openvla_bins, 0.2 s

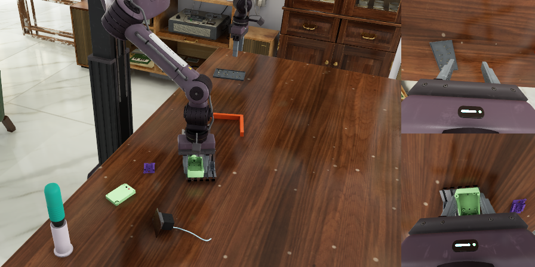R -17 113 1353, -4 83 56, -100 2 -9, 50. L 163 -364 1868, -5 84 54, -37 49 -79, 64. Base. Camera 873, 4 -84 -54

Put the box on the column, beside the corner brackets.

128 128 128 128 128 128 151 128 128 128 128 128 128 147 128 128 128
